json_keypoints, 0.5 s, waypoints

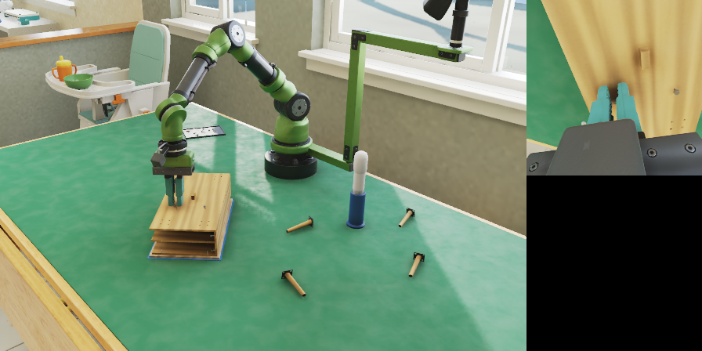R 489 96 92, 7 8 -99, -72 69 0, 11. Camera 1105 1139 717, -59 -68 -42, -76 66 0
{"arm": {"points": [480.3, 86.7, 211.3, 499.7, 85.2, 91.9, 477.4, 106.7, 92.0]}}

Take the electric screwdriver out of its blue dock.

{"arm": {"points": [452.1, 88.9, 267.2, 487.6, 83.2, 147.3, 427.2, 120.5, 148.7]}}
